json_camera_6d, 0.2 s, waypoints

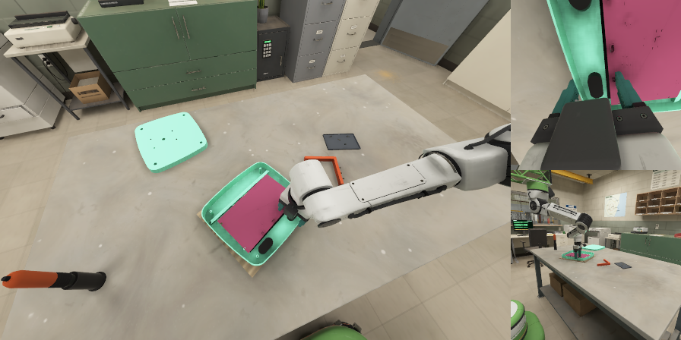R 120 146 575, -1 55 83, -75 -55 36, 69. Base. Head -20 56. Camera 1360, 0 -56 -83
{"arm": {"position": [0.120, 0.146, 0.575], "rotation": [-0.660, 0.624, -0.419, -0.751, -0.552, 0.361], "gripper": 0.069}, "base": [0.000, 0.000, 0.000], "head": [-0.347, 0.979]}

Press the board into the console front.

{"arm": {"position": [0.120, 0.146, 0.575], "rotation": [-0.664, 0.622, -0.415, -0.748, -0.550, 0.373], "gripper": 0.059}, "base": [0.000, -0.001, 0.000], "head": [-0.335, 0.980]}
